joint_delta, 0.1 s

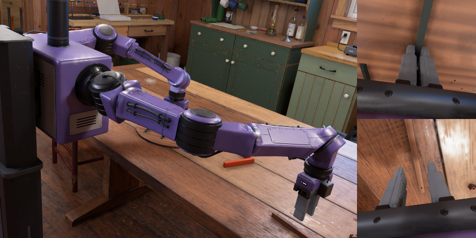R joints 113 90 61 62 -55 -103 102, 382 -718 74, 0 0 -100, 99 -13 0, 36. L joints 100 -3 59 63 -41 -80 -79, 547 -44 28, 0 0 -100, 36 -93 0, 8. Torso joints 659. Base. Camera -475 -987 639, 69 62 -38, 70 -71 12

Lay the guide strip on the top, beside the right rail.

R490497490499500523489496 L511504502509506494504514
